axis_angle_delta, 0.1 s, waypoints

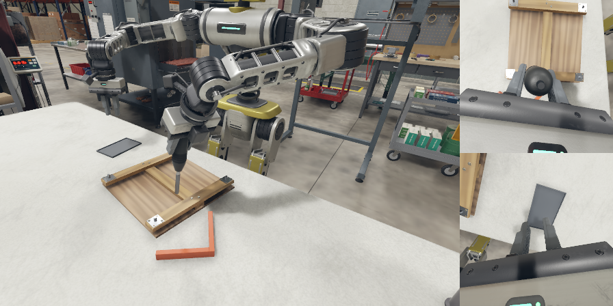R 410 -311 172, 0 0 -100, 58 -82 0, 24. L 507 139 214, -9 -53 -85, -96 27 -7, 36. Base. Camera 857 522 481, -73 -49 -48, -58 82 4

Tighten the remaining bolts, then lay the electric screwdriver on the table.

right position: 0.0 0.1 0.0; rotation: 0.65 -0.45 -0.61 0.5
left position: 7.7 -2.7 -0.2; rotation: 0.44 0.17 0.88 14.9; gripper: 2.6
base: -0.1 0.0 0.0
